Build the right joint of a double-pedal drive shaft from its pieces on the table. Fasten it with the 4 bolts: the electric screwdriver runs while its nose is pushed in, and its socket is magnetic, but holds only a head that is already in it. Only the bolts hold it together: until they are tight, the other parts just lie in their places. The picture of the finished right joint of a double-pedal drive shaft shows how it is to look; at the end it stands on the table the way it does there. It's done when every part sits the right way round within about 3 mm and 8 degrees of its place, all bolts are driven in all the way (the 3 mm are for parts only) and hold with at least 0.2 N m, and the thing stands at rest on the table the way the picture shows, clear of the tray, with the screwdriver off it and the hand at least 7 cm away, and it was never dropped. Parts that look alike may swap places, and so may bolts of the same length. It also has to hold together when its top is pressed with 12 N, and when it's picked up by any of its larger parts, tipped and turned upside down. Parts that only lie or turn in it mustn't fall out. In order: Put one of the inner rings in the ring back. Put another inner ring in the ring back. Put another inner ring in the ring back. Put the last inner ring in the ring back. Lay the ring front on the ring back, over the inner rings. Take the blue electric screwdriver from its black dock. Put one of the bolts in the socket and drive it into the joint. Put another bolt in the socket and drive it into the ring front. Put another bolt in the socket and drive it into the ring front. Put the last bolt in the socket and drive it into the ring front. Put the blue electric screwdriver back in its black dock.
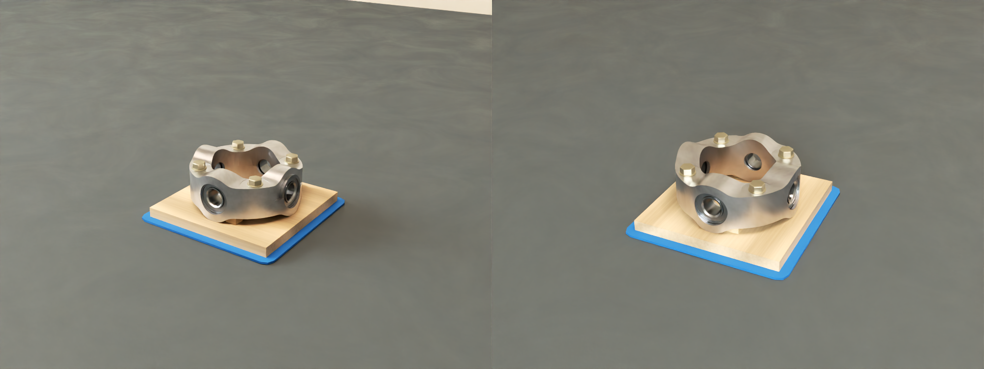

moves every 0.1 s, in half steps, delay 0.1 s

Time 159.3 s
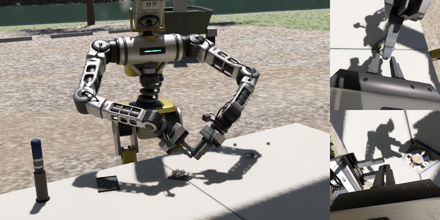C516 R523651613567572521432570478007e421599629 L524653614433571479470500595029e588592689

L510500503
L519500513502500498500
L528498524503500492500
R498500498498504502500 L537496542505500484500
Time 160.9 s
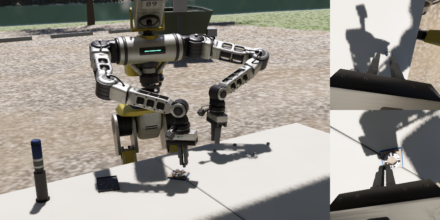C516 R513659607501600500406501533007e445585625 L551661670499600499469500595029e604577711

R498518500 L505520510502500496500
R500510500 L502512500
L500506498
hold
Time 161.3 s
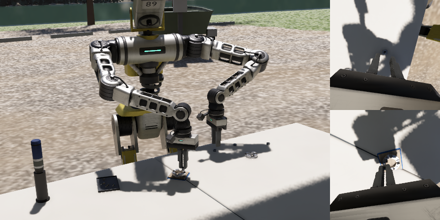C516 R513661607500600500406500533007e446586626 L552663670500600500469500595029e603578711

R500500500
hold
R500500500500500502500
hold
hold
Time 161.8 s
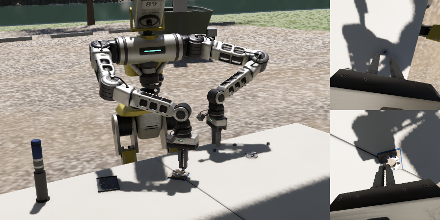C516 R513661607500600500406500533007e447586626 L552663670500600500469500595029e603578711

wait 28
R500502500 L500502500
R502504498 L500506500
R502508498500498500500 L500512500
R502510500 L500520498
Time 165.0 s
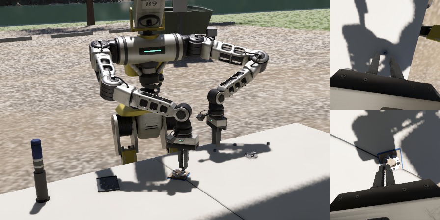C516 R513662606500600500406500533007e447586626 L552664670500600500469500595029e603579711

R500512500 L500524498
R500510500 L500524498
R500506500 L502520498
R498504500 L502514498
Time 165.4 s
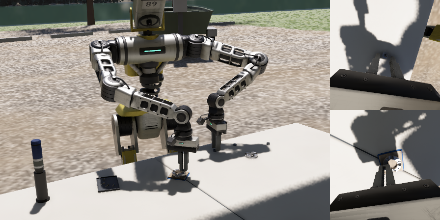C516 R514664607500600500405500533007e448587627 L552669670500600500469500595029e602581709

R498504500 L500508498500500500480
R498506500
R498508500
hold
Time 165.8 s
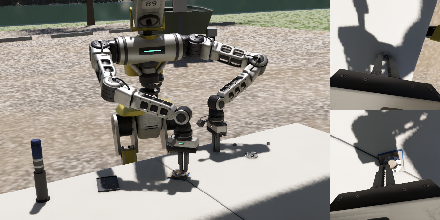C516 R514665607500600499405500532007e448588627 L552670670500600500469500595016e602581709

R498506500
hold
hold
hold
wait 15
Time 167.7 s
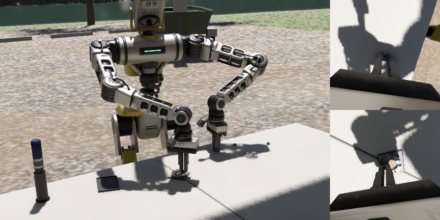C516 R514665607500600500405500532007e448588627 L552670670500600500469500595016e602581709

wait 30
R498504500 L500500498
L500494498
L500480496
R498502500 L499468492498500504500
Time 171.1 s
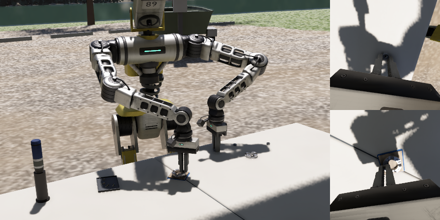C516 R514665607500600500405500532007e448588627 L552668669500600500469500595016e602581709

L493462476497502510500
R500502500500500500514 L485460459495500516500
R500500500500500500508 L474458440494500524500
L467462428490500531500e499486482
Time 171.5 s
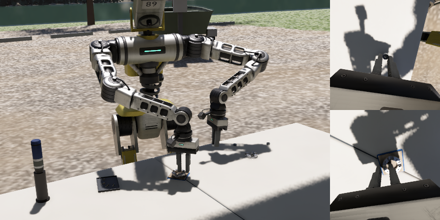C516 R513665607500600500405500532015e448588627 L548658659485599495470500595016e603577710

R502496500 L463464418488500535500
R500492498 L462466412488500535500
R500482498500496498500 L462472410488500535500
R502476500500494494500 L462482412488500535500
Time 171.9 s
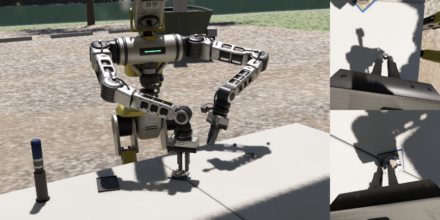C516 R514662606501600499405501531015e447587626 L539652641460591488470500595016e601577703

R504470502501488482500 L462490408488500535500
R508468503500480472505 L462494404488500535500
R508466503500470462500 L460498410488500533500
R510468507501464452500 L461504422490500529500
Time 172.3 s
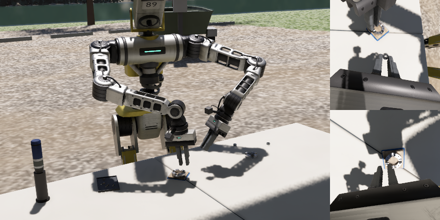C516 R515655607524597501404524514020e436586624 L531651621439577481470500595016e595585694

R511468509501462448500 L466510442491498521500
R511466511501460448500 L472512462495498512500
R511468513501462450500 L481510479496500506500
R509474511501466454500 L487510491
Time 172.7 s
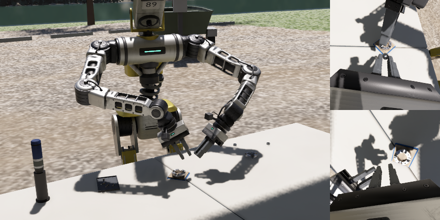C516 R517649610553584512416554491020e420590625 L526653614433571479470500595016e589591689

R509482509500472462503 L494506496
R510490507498480474500
R512500507499488486495
R510506507
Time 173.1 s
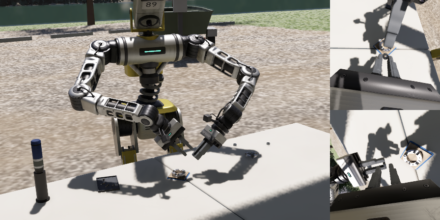C516 R520647611567572521432570478018e417595628 L525654613433571478470500595016e588592688

R506506504502500498500
hold
R500500500500500500500
hold
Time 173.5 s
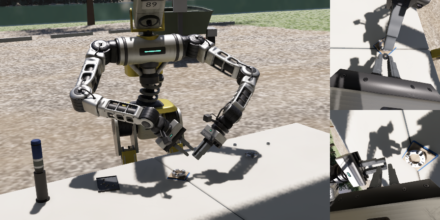C516 R520647612567571521432570478018e418596628 L525654613433571479470500595016e588592688

hold
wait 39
R502504500
R506508502
R510512503
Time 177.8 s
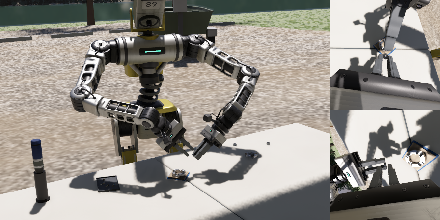C516 R521648612567571521432570478018e418597628 L525654613433571479470500595016e588592688

R510514505
R510514503
R510510503
R506506502
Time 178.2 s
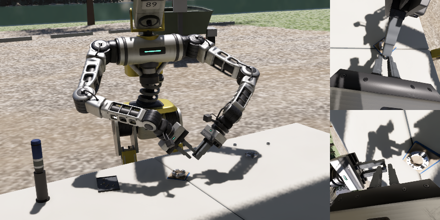C516 R523651613567571521432570478018e421598629 L525654613433571479470500595016e588592688

R502504502
hold
hold
R500500500498500500482
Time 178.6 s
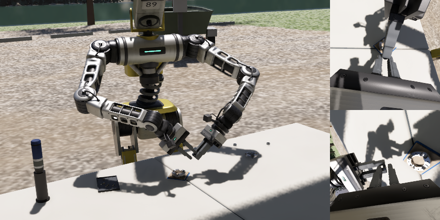C516 R523651613567571521432570478018e421598629 L525654613433571479470500595016e588592688

hold
R500500500500500500500
hold
hold
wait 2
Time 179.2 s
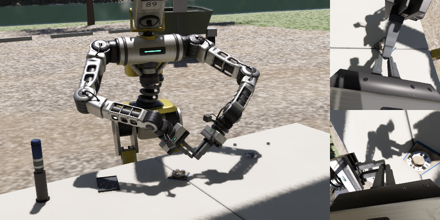C516 R523651613567571521432570478007e421598629 L525654613433571479470500595016e588592688

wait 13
L500500500500500500515
L500500500500500500513
hold
hold
L504500502
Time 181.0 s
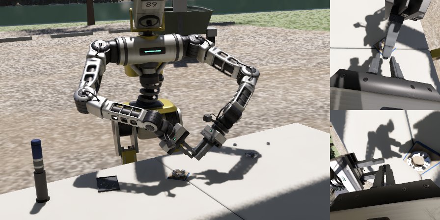C516 R523651613567571521432570478007e421598629 L525654613433571479470500595029e588592688

L510500503
L519502511502500498500
L530502524502500494500
R498500498500502504500 L541498542503500490500
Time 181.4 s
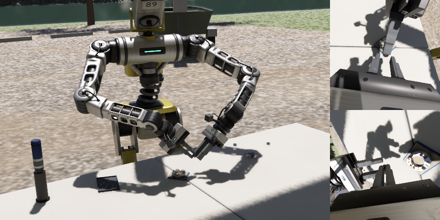C516 R523651613567571521432570478007e421598629 L529654616434572479470500595029e590591691

R492502499501506508500 L550494561505500484500
R486504497499514518500 L555492575507500478500
R478508493500522528500 L557488585508500475500e542448555
R467510492501530540500 L558486589510500475500
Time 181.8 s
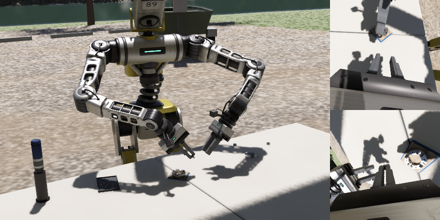C516 R521652612561577516424563483007e421594627 L539653629444581482470501595029e599582702

R459514493501536548500 L558488593510500473500
R456514495499540552500 L556494595510500473500
R454512497499540554500 L556498593510500473500
R456512497501538550500 L556506591510502473500
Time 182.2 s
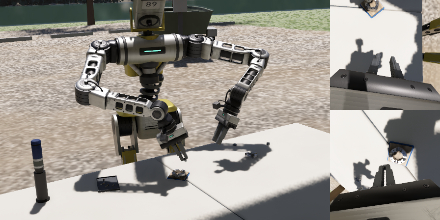C516 R512655611533594503406533507007e426586623 L551650649461591487469500595029e605574717

R460516495501534544500 L558512587510502471500
R468518496500526536500 L560518586510500471500
R478518497500518524500 L558522587510500473500
R488518499499510514500 L556524587510500475500
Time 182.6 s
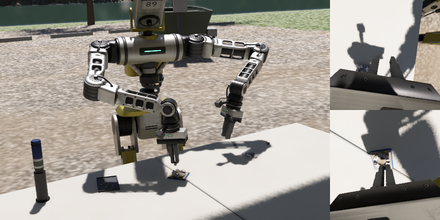C516 R504658610504600499404504529007e434585623 L564653668481598493469500595029e607570731

R494518500500504506500 L553526581508500475500
R498512502 L544528565507500480500
L531530548505500486500
L518528531503500490500
